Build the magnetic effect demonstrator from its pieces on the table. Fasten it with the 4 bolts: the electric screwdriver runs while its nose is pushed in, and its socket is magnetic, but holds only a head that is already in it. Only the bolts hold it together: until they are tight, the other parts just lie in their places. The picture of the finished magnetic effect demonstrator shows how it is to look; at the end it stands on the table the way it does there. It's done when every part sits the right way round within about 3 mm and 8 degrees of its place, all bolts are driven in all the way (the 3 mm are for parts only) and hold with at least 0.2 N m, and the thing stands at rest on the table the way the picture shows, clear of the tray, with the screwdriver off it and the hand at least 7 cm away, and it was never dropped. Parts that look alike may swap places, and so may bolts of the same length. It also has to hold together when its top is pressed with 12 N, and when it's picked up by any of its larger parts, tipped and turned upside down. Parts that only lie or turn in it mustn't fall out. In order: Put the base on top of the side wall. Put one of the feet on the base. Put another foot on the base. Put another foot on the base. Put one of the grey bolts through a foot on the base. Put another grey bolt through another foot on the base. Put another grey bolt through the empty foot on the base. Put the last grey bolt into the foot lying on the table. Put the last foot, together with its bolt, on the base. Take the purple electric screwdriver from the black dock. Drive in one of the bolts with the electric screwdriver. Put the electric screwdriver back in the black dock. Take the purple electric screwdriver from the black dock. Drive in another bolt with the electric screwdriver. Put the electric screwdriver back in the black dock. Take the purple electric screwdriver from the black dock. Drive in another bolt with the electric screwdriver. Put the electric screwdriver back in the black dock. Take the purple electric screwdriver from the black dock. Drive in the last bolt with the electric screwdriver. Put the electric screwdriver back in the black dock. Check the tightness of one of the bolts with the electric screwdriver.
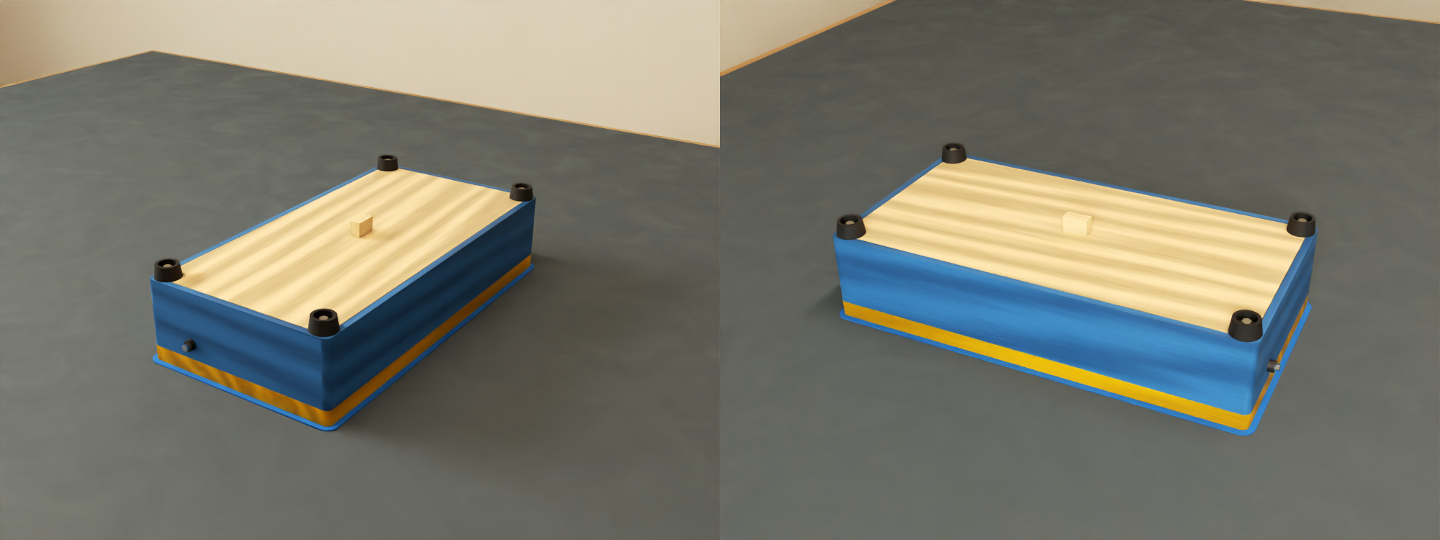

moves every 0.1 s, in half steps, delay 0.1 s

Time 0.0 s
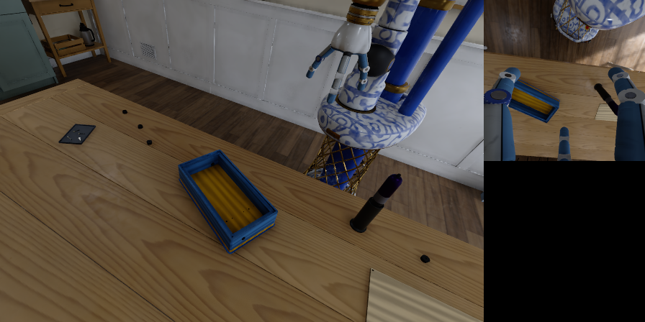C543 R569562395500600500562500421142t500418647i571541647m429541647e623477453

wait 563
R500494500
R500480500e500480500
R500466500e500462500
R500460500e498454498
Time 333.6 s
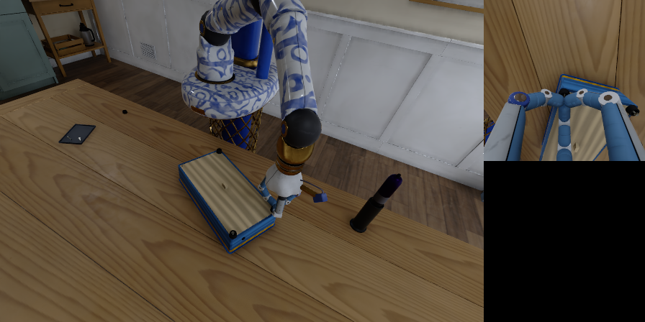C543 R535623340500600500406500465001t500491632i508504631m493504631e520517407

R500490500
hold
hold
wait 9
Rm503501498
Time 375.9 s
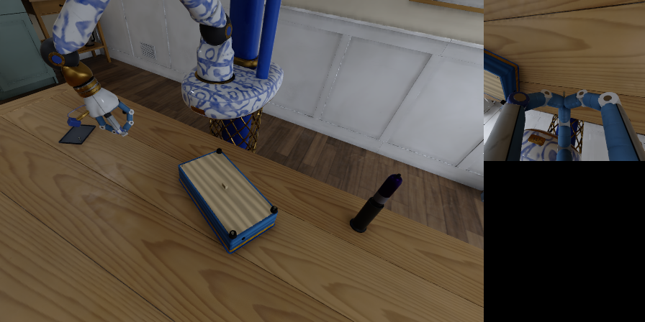C543 R422616398538592508457510590001t500491631i506504631m493504630e450501418

R521500492510514485500
R521500490510514485500
R525502489512516483500
R532502485514520479500
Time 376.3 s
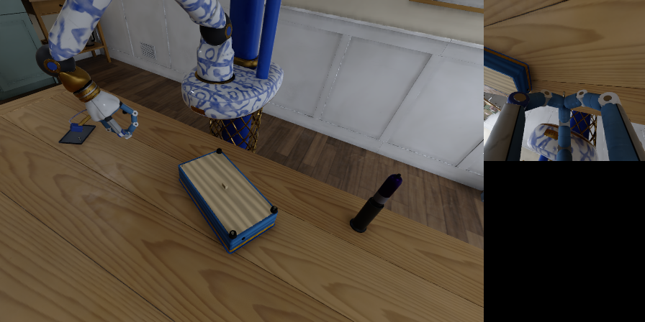C543 R427616396549587510468508594001t500491631i506504631m493504630e448505415

R538500482519524476500
R542500480519524476500
R542500482518524478500
R542500482518524480500m508495494
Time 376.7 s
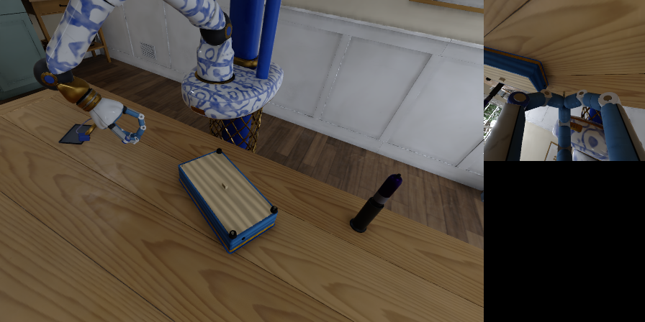C543 R436616392565576511485498599001t500491631i506504631m493504630e446511412

R542500482518524480500
R542500482518522480500
R540500482516522480500
R540502482516522480500
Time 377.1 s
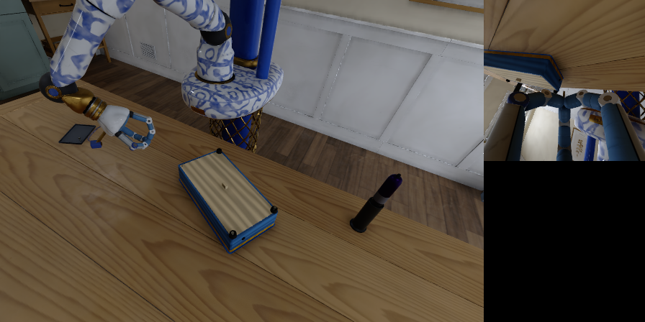C543 R445615387576564508501486599001t500491631i506504631m493504630e445516410

R542502480516522482500
R544504480516522482500
R544504480514522479500
R540502482514522479500
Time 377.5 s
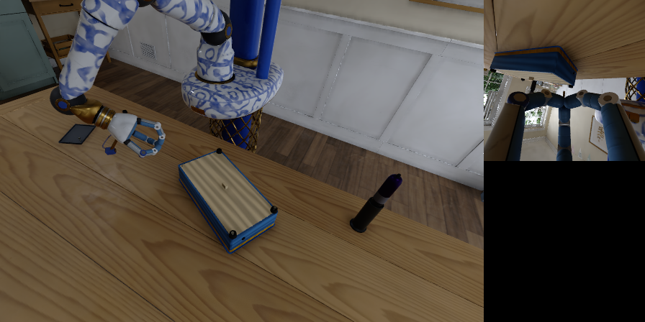C543 R455616383585552502514473595001t500491631i506504631m493504630e444520408

R542502484514522479500i492494492
R542504484512522477500
R542506486512520477500m508496494
R540508486513518475500
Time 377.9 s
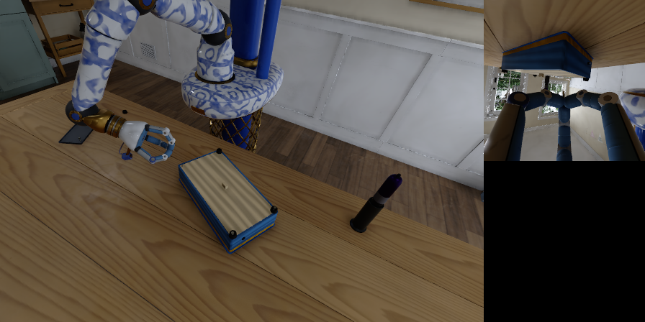C543 R463616379592538493523461589000t500491631i507504630m493504630e443524407

R538514486512516477500i491495492
R530522487510514481500
R519524492505510486500
R508524497503506492500m507496495
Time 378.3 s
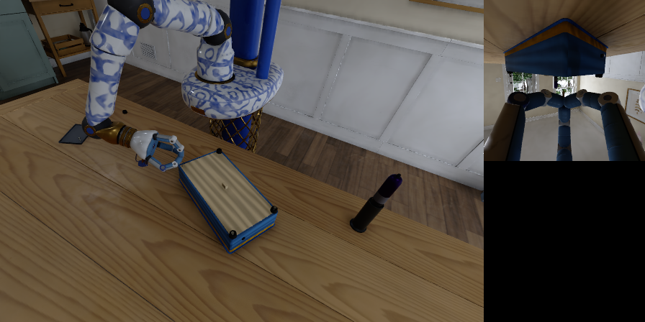C543 R470620376596525486525451584000t500491631i507504630m493504630e441532405

R502516500
R500506500
hold
R500500500
hold
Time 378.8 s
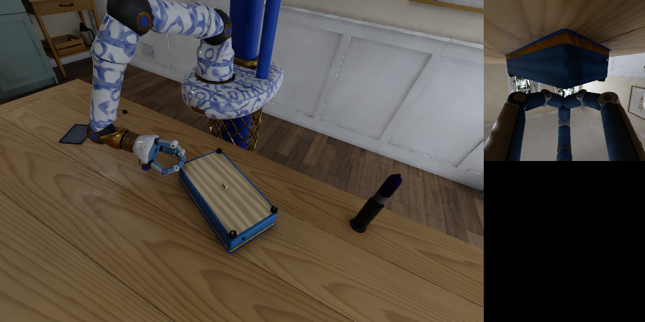C543 R470622376596524485525451583000t500491631i507503630m493504630e440534405

hold
hold
hold
hold
hold
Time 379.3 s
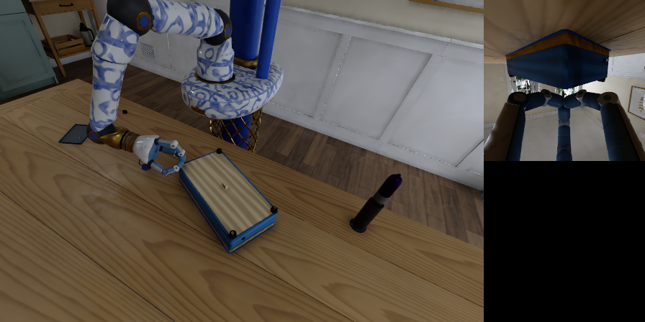C543 R470622376596524485525451583000t500491631i506503630m494503629e440534405

Rt500506496i492496493m506497496
Rt500505496
hold
hold
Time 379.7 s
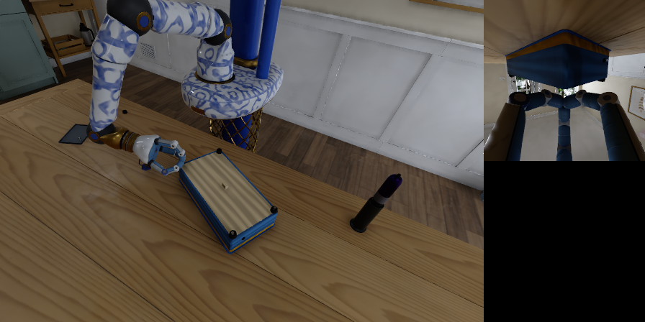C543 R470622376596524485525451583000t500491631i506503630m494503629e440534405

hold
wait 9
Rt500506495
hold
Rm505496497
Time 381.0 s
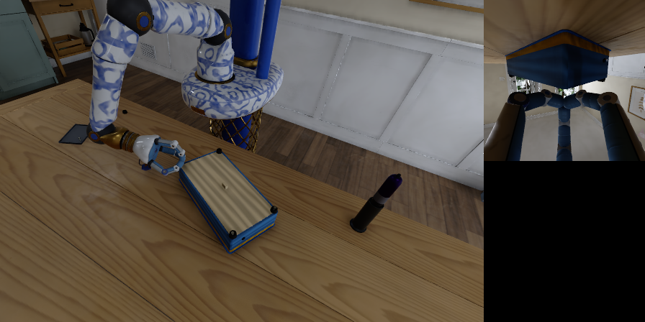C543 R470622376596524485525451583000t500491631i506503630m494503629e440534405

hold
hold
hold
Ri493495494
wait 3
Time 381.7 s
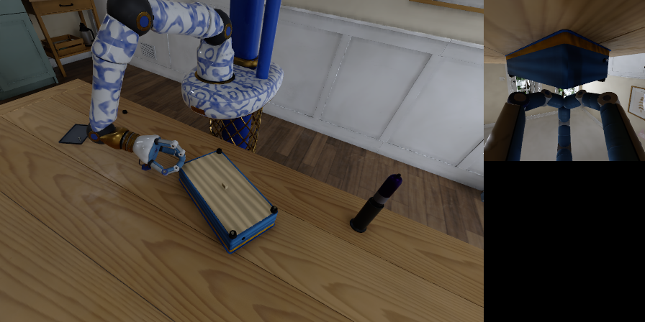C543 R470622376596524485525451583000t500491631i506503630m494503630e440534405

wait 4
R502502502
R502506504m504496497e507506495
R502508502
R502506500
R500506500
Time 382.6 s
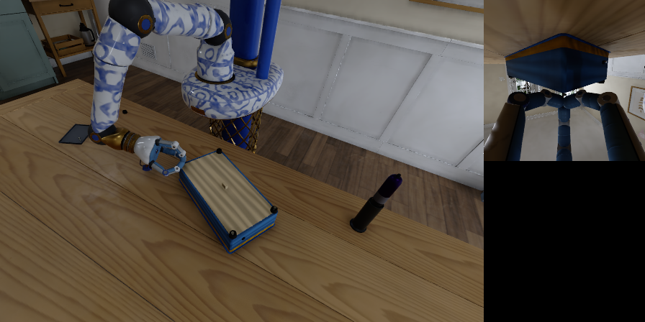C543 R471623376596524485525451583000t500491631i506503630m494503630e441535404

hold
R500502500
hold
hold
R500500500t500507494
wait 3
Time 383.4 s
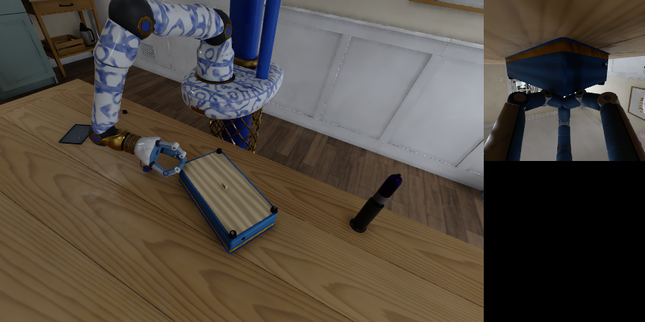C543 R471624376596524485525451583000t500491631i506503630m494503630e441536404

R500502500
R500504502
Rm504496498
R498500502t500506495i494496495
Rt500503498i497498498m502498499
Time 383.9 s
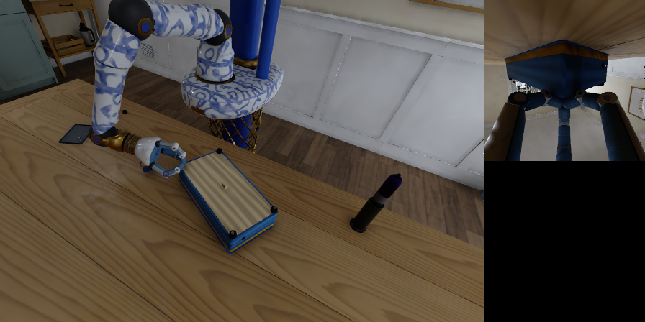C543 R471625376596524485525451583000t500491631i506503630m494503630e441537404

R498500500t500499500i500501500m499500500
Ri501501500m499501500
Rt500498500i502501500m498501500
Rt500498499i503501500m497501500
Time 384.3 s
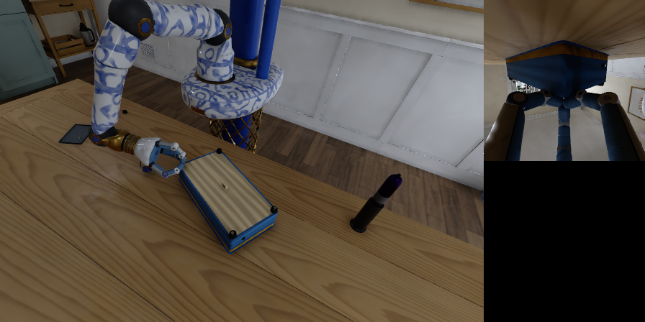C543 R470625376596524485525451583002t500490632i507504630m493504630e440537404

hold
Rt500498500
Rt500498500
Rt500496500i502501500m498501500
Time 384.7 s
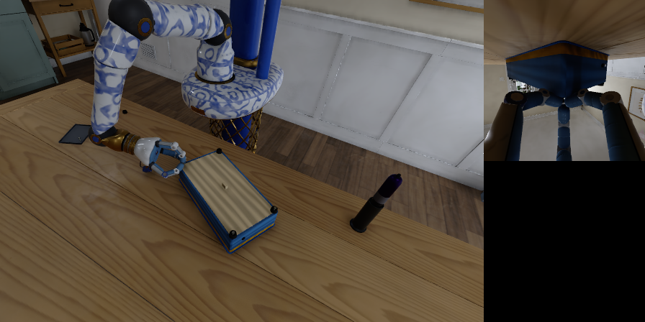C543 R470625376596524485525451583006t500488631i509505630m491504630e440537404

R500498500t500498500m499501500
R500496500t500493501i506504501m495504501
R500494500t500493502i506504502m495504502
R500490500495496506500t500496502
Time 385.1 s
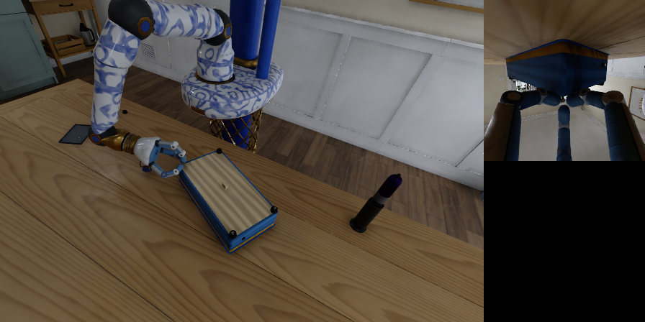C543 R470624376596524485525451583016t500482631i513507631m487507630e441536404

R500488498489490513500m497502502
R498488498484486518500
R496486498482484522500i501501501
R498486500482482522500
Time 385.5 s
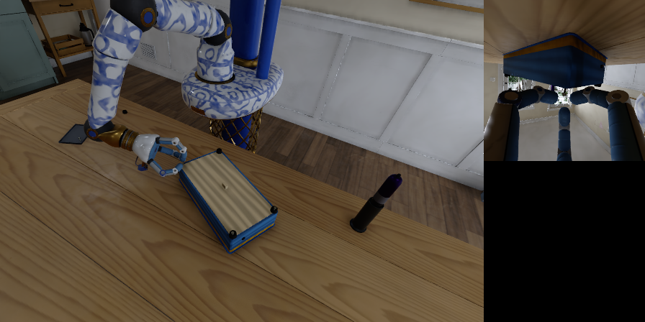C543 R470622376593534491523463590021t500481633i516509632m484509632e444529404

R498486500482480522500
R500490500482480520500
R500496498482480520500
R500498498482478520500
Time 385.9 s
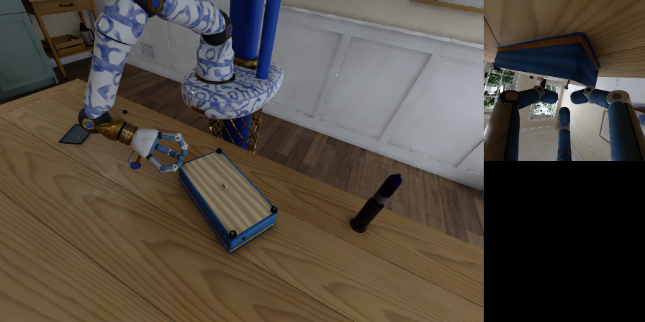C543 R469620376588548498514479597022t500481633i516509633m484509632e449522404

R498500498482478518500
R500498498482476518500
R500498500482476518500
R502498498482476518500
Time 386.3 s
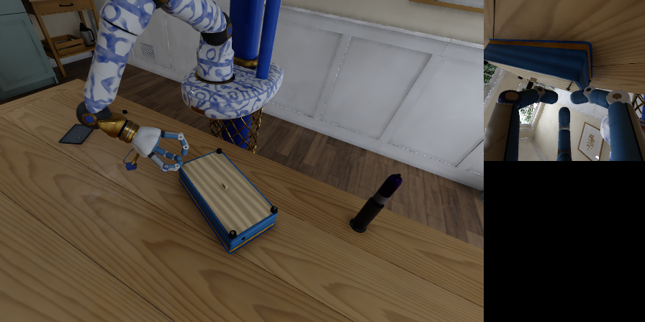C543 R469620376580560505499493600022t500481633i516509633m484509632e454517404

R500500498482476516500
R500498500482474516500
R500498500482474516500
R500498500482474518500
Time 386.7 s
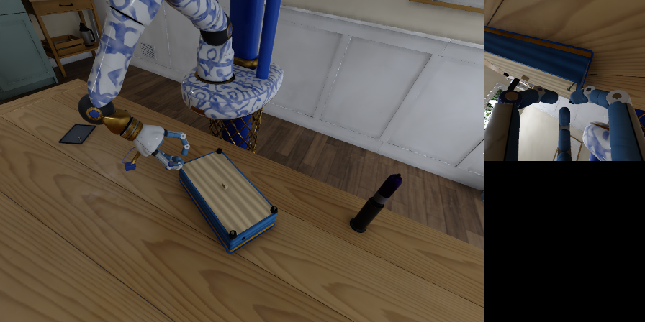C543 R469621376571570511481505598022t500481633i516509633m484509632e459513405

R500500500482474518500
R502500500482474516500
R502500500482472516500
R502498498482472516500
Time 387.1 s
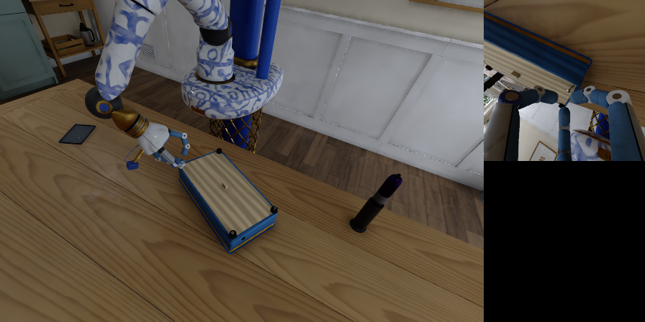C543 R469621376559579513461514591022t500481633i516509633m484509632e465508406

R500498500482472516500
R500498500482472516500
R500500500482472516500
R502498500482470518500
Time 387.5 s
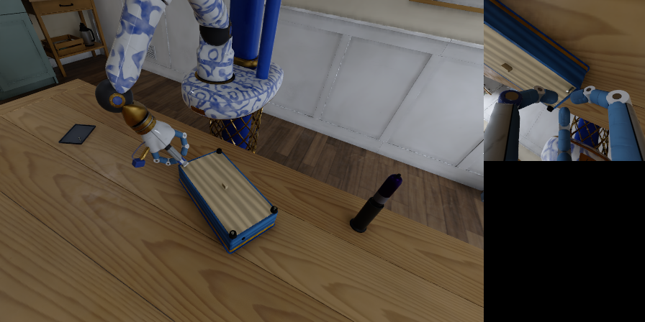C543 R468621376546588513441520578022t500481633i516509633m484509632e469503409

R502498502484470518500
R502500500484470518500
R500500500484470518500
R500500500484470518500
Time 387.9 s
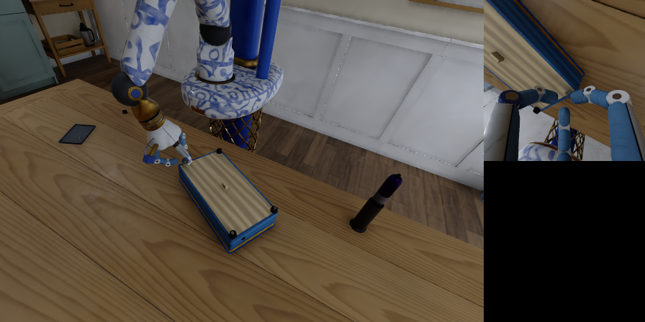C543 R468622376532594511423519560022t500481633i516509633m484509632e475498412

R502498500484470518500
R502500502486468519500
R502500502488468521500
R502500502488468521500
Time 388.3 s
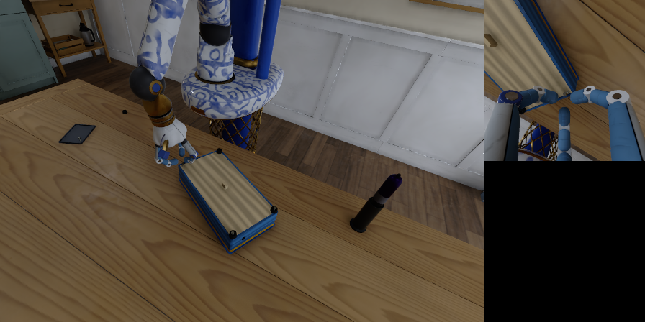C543 R468622377516598506409512539022t500481633i516509633m484509632e480494415

R504500500488470521500
R502500500490472519500
R502500500492476517500
R500500500495484512500
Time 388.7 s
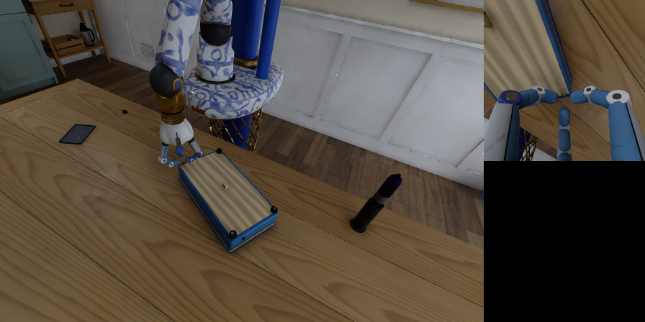C543 R468622376502600501402502518022t500481633i516509633m484509632e486492417

hold
hold
hold
hold
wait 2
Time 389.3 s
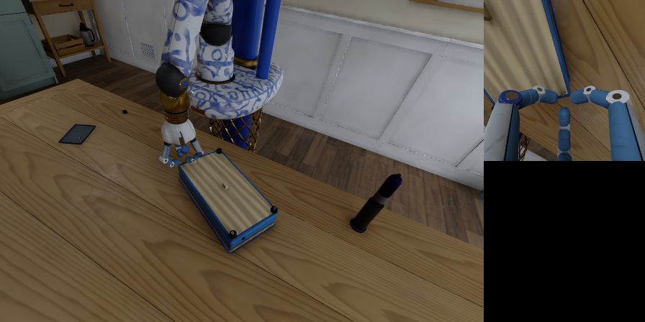C543 R467622376500600500401500516022t500481633i516509633m484509632e487492417

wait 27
R500508502
R500516502
R500518500
R500516500
R500516500
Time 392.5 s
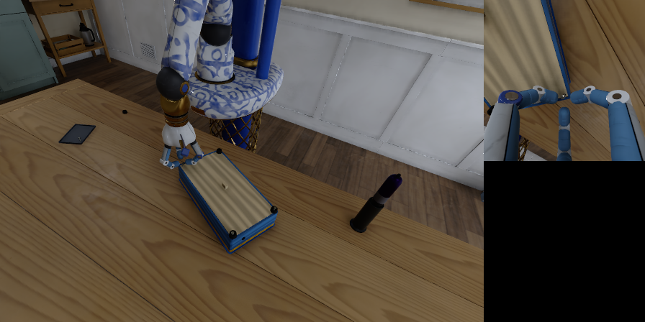C543 R467625377500600500401500516022t500481633i516509633m484509632e486494415

R500514500
hold
hold
hold
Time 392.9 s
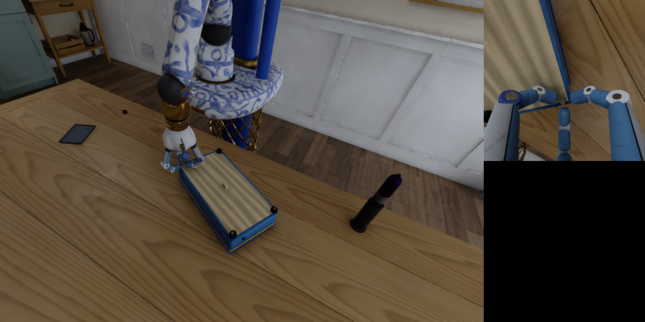C543 R467628377500600500401500516022t500481633i516509633m484509632e486495414

Rt500502499i498499499m501499499
R498500502t500504498i495497497m504498498
hold
Rm504498498
Rt500502499i498499499
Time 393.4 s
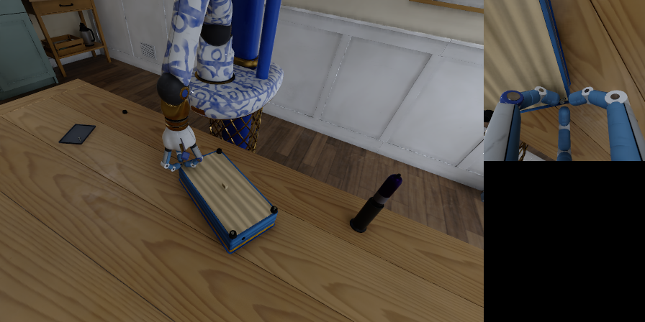C543 R467628377500600500401500516014t500484631i512507630m487507631e486495414

Rt500502500
Ri499499500m501499500
Ri499499500m502499500
Rt500501500
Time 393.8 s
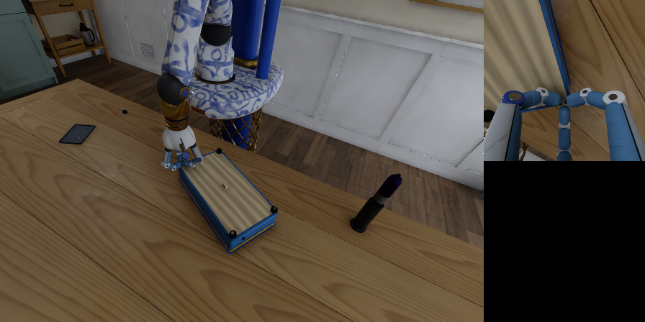C543 R467628377500600500401500516010t500486631i511506630m489506630e486495414

Rt500501500i498499500
Rt500502500m501499500
Ri498499500m501499500
hold
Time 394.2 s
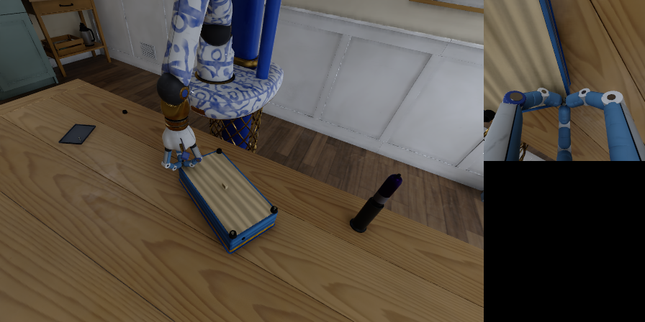C543 R467628377500600500401500516007t500488631i509505630m491505630e486495414

Rt500501500m502499500
Rt500502500i499499500
hold
R500498500i498499500
